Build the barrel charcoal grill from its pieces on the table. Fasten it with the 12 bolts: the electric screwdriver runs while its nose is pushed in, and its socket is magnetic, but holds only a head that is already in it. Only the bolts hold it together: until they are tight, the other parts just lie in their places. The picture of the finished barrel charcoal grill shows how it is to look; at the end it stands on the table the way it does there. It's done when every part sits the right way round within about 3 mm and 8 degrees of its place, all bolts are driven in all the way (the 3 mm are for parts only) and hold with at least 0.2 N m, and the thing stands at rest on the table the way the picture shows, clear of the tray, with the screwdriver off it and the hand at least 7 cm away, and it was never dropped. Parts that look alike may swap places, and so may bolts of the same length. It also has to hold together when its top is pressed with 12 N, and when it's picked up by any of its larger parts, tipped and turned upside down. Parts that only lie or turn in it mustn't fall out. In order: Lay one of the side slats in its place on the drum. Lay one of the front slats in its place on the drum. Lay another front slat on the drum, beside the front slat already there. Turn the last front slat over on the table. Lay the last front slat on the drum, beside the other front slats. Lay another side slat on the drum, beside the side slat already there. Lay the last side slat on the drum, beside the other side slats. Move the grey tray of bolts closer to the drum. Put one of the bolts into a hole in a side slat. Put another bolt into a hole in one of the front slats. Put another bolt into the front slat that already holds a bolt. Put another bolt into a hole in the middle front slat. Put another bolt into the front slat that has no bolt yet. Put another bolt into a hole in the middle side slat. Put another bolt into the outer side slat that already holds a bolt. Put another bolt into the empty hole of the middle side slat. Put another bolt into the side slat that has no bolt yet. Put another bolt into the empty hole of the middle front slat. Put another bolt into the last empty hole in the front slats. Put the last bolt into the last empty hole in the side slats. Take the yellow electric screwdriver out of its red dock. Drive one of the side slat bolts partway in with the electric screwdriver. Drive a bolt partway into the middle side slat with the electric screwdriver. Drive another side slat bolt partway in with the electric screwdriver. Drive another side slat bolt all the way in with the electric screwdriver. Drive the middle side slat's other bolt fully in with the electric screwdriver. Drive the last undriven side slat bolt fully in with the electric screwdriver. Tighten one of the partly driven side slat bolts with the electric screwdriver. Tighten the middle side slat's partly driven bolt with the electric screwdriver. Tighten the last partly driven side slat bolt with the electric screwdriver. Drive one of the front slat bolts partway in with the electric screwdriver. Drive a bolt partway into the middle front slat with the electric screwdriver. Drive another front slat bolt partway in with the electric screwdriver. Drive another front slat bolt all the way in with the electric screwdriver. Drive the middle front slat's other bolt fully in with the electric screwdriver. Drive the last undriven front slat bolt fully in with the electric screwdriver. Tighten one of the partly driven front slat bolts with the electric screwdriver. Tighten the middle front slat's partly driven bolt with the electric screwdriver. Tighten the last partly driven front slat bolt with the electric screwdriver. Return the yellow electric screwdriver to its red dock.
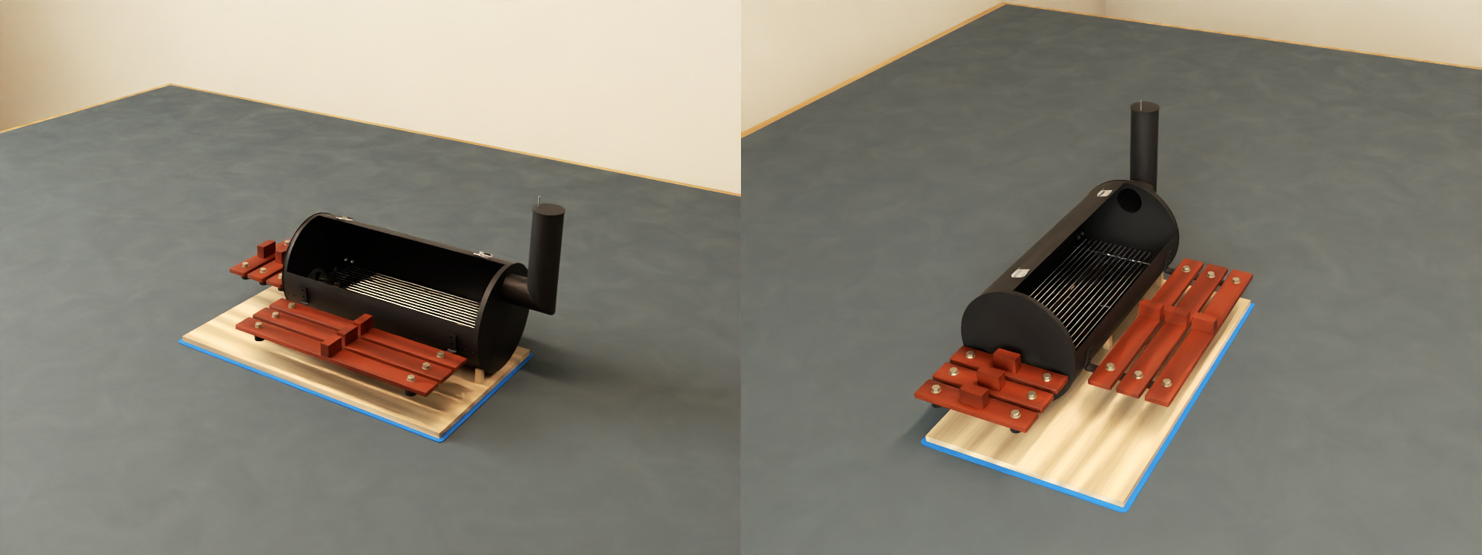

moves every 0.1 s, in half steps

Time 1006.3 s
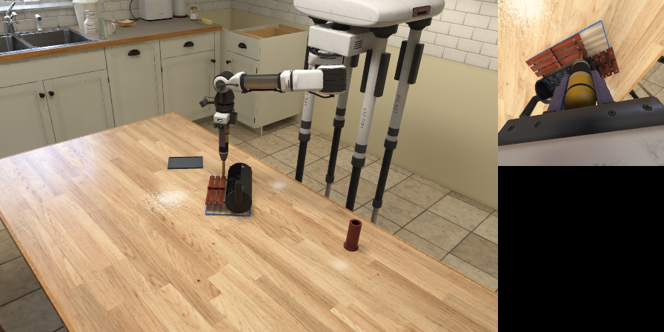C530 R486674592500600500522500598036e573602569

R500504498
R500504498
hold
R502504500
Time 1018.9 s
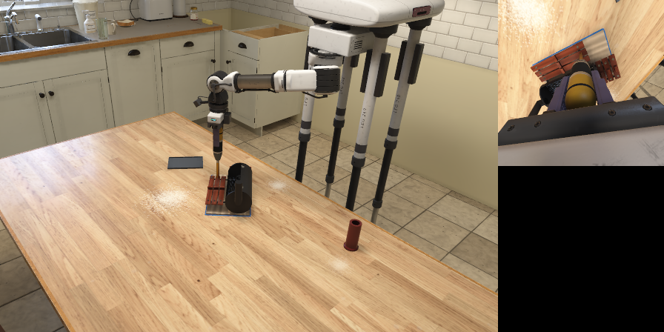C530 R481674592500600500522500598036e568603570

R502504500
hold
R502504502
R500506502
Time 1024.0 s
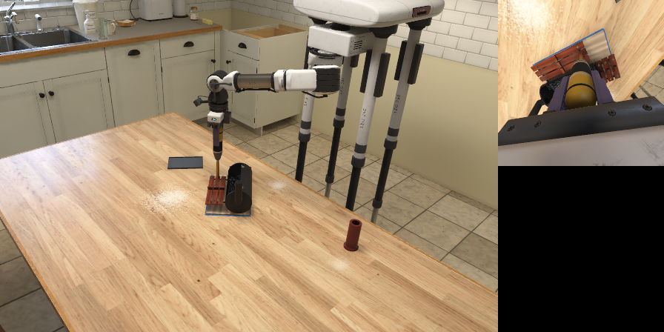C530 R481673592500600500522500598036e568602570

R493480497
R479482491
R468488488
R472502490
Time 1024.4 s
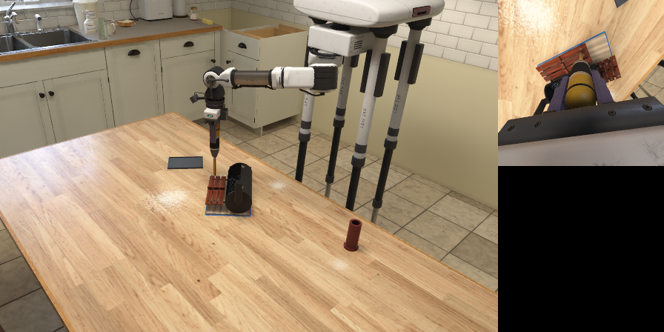C530 R477670591500600500522500598036e565602571

R485508494
R493504497
hold
R500498500
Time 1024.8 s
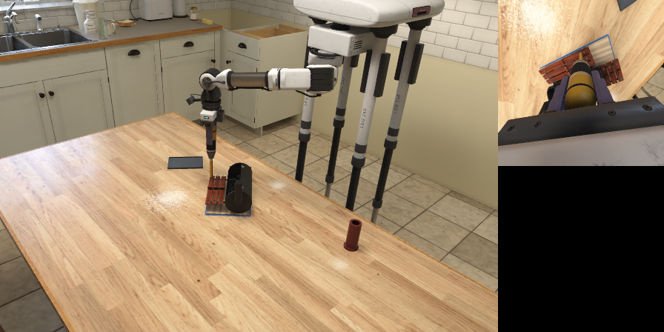C530 R475671590500600500522500598036e563603571

hold
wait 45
R500498502
R501500506
R501500508
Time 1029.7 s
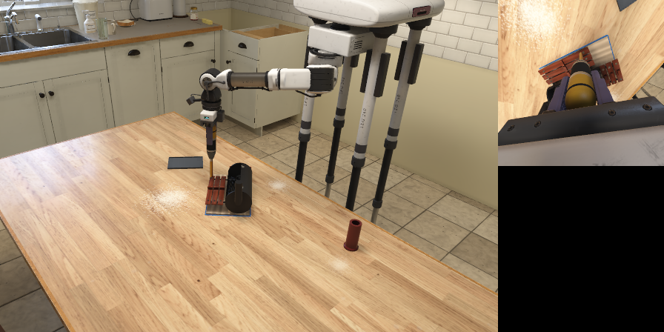C530 R475672590500600500522500598036e563603571

R501502510
R502502512
R503504508
R501502504
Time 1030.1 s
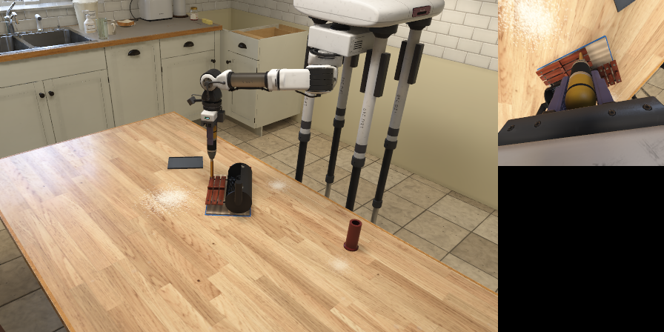C530 R475673592500600500522500598036e563603571

R500502500
R500502500
R500502500
R500502500
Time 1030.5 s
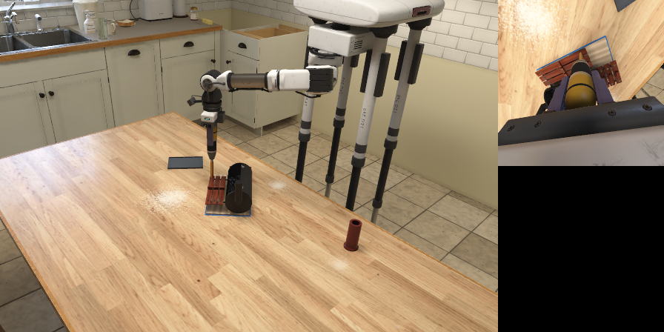C530 R475673592500600500522500598036e563603571

R500504500
R500506500
R502508500
hold
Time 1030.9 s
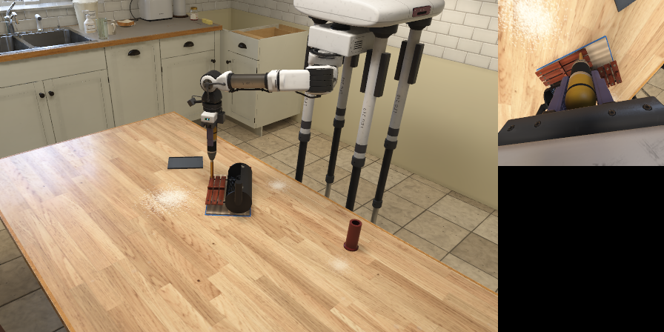C530 R475674592500600500522500598036e563603571

R500506498
hold
hold
R502506498
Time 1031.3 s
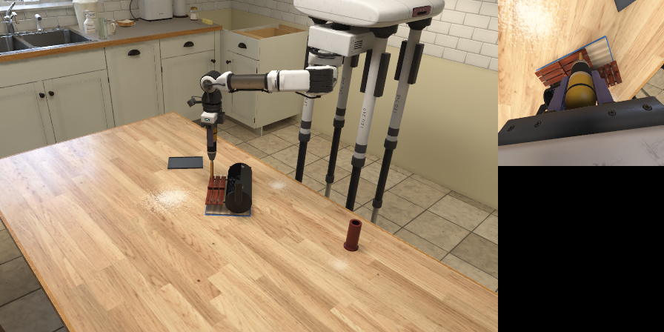C530 R475674592500600500522500598036e562604571

R502506500
hold
R502504502
hold
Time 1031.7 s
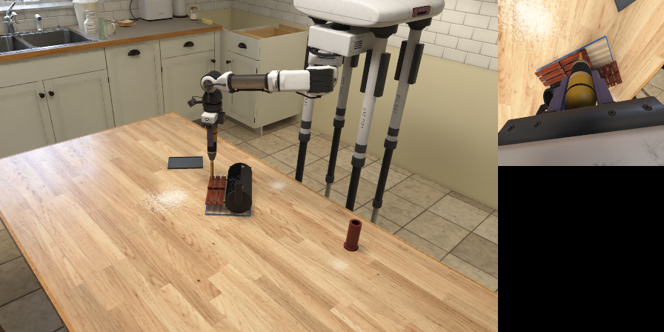C530 R476674592499600500522500598036e563604571

R500504502
hold
R498506500
hold
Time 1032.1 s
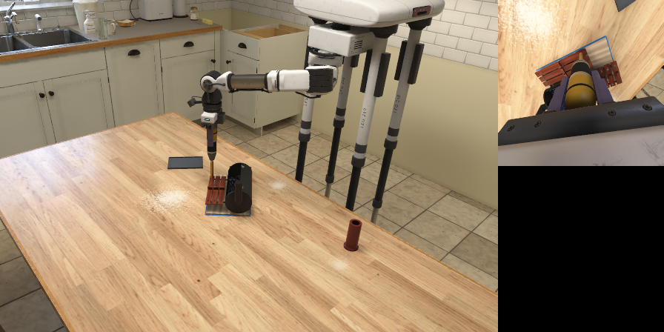C530 R475674592500600500522500598036e562604571

hold
hold
hold
R500506500
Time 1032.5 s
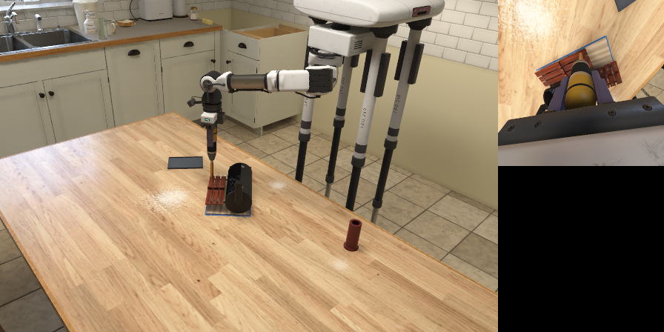C530 R475674592500600500522500598036e562604571

hold
hold
R500506500
hold
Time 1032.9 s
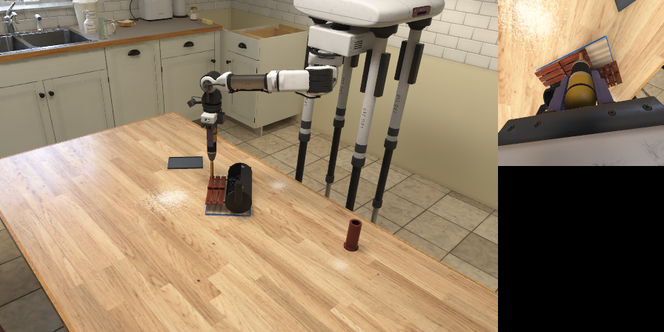C530 R475675592500600500522500598036e562604571

hold
R500506500
hold
R500508500
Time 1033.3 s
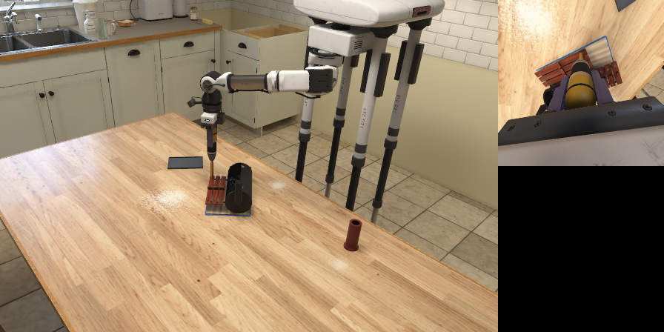C530 R475675592500600500522500598036e562604571

hold
hold
hold
hold
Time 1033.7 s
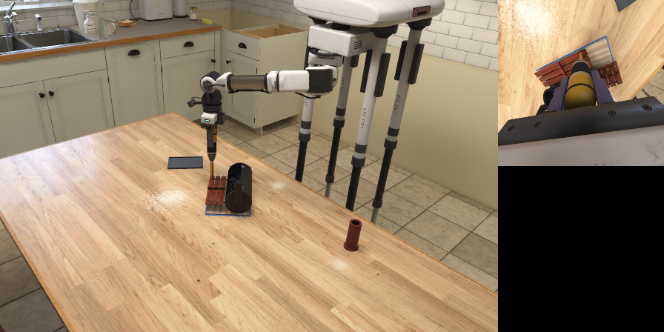C530 R475675592500600500522500598036e562604571

hold
hold
hold
hold
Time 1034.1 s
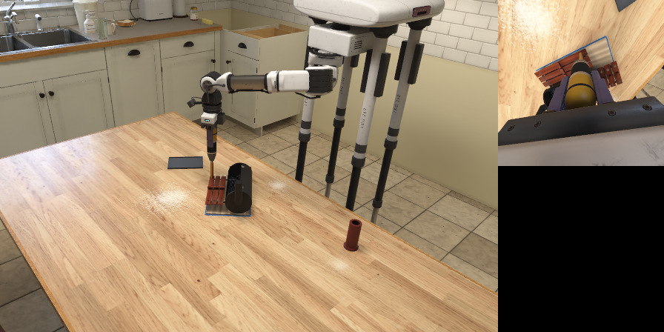C530 R475675592500600500522500598036e562604571

hold
hold
hold
hold
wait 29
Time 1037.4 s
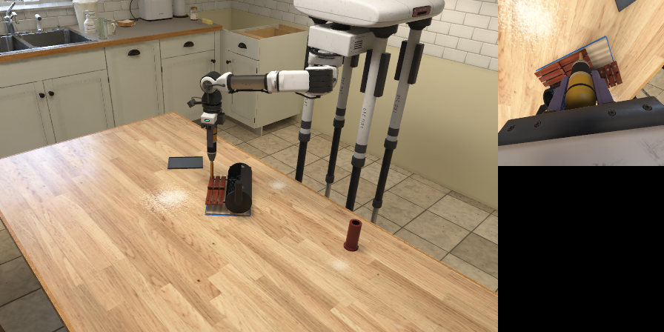C530 R475675592500600500522500598036e562604571

hold
hold
hold
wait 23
R502502500
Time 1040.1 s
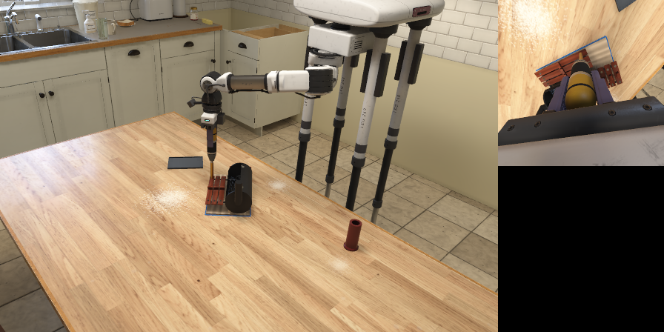C530 R475675592500600500522500598036e562604571

R502488500
R500480500
R500478500
R500472500
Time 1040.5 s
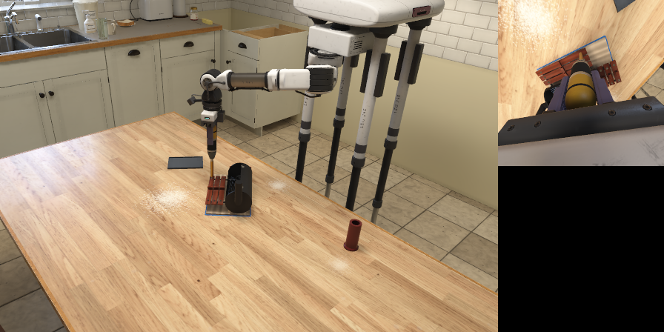C530 R475672592500600500522500598036e563603571

R502458500
R508440503
R523424509
R541426518e536488497
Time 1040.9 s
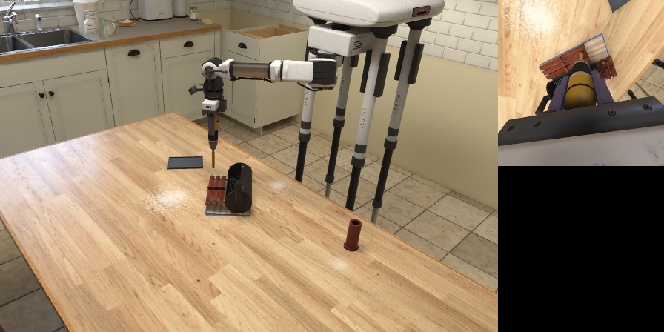C530 R477663593500600500522500598036e566597572

R564448527e551506489
R577478531
R579506531
R565534529
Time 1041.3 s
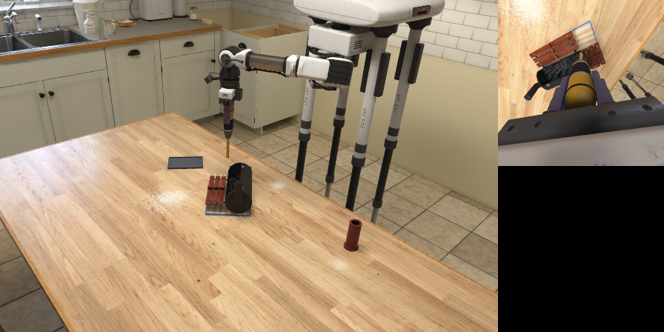C530 R492655599499600499522501598036e578597570

R535562517
R511572505
R500556500
R498532500
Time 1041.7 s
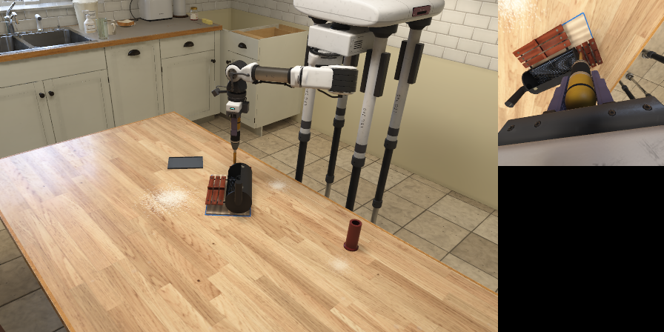C530 R497668601500600500522500598036e581603569

R500512500
hold
hold
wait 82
R498498500
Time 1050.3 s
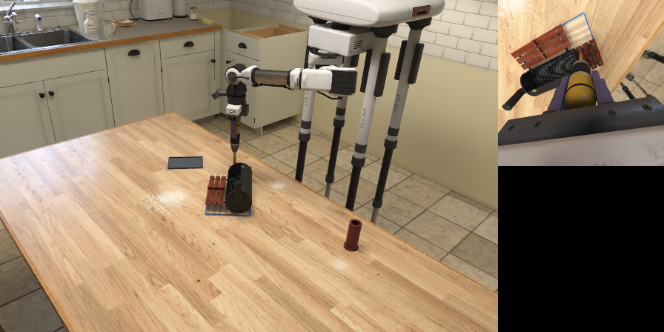C530 R497670601500600500522500598036e581603568

R494500501
R490502501
R492504501
R494504501
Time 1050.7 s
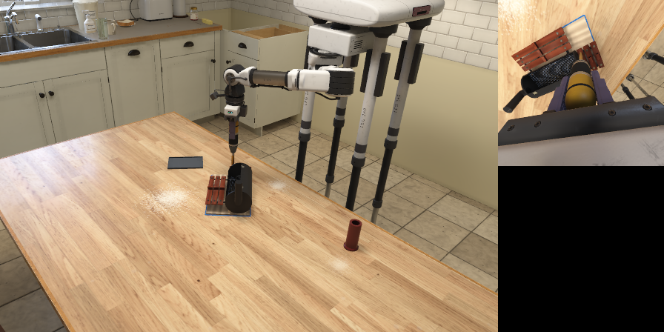C530 R495671601500600500522500598036e579604568

R498502500
R500502500
R500500498
hold
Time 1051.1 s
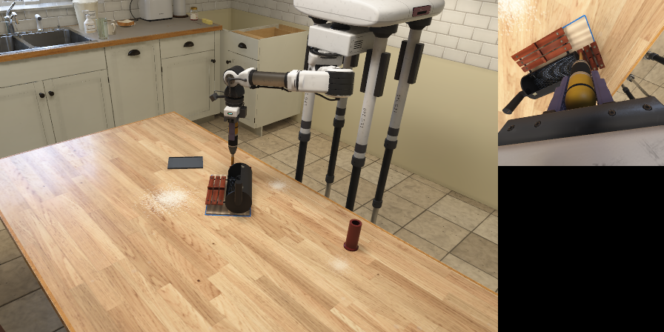C530 R495672601500600500522500598036e579604568

hold
R502496500
R502496502
R503496504
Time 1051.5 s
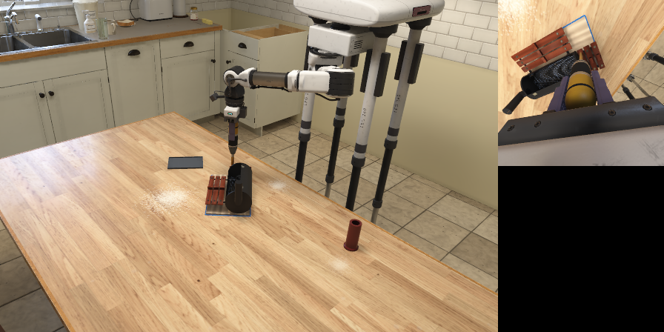C530 R495672601500600500522500598036e579604568

hold
R500496502
R498496500
R498496500500506500500
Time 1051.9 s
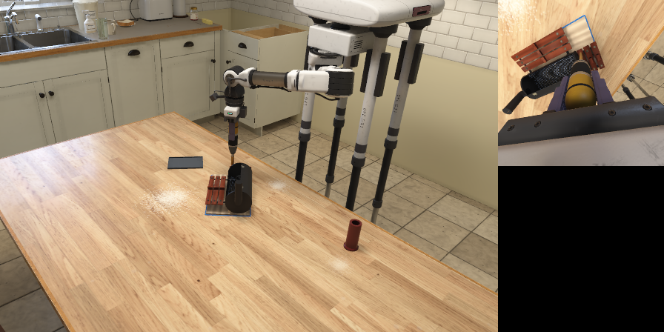C530 R495672601500600500522501598036e578604568

R500496498500520500500
R502496498500532500500
R502496500500538500500
R500496500500540500500
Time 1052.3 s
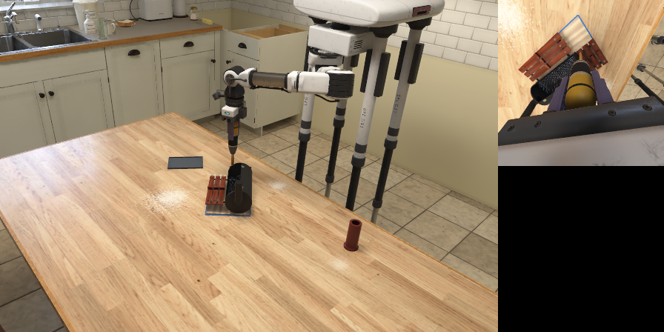C530 R495672601499600500545501589036e579606568

R500496500500540500500
R500496500500538500500
R500496500500538500500
R500496500500538500500
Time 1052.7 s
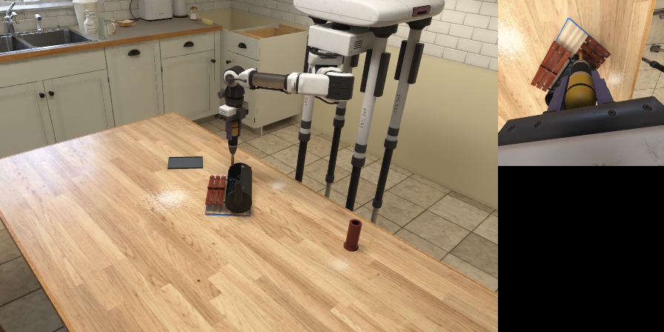C530 R495672601500600500568500573036e579607568

R500496500500538500500
R502496500500538500500
R500496500500540500500
R500496500500540500500
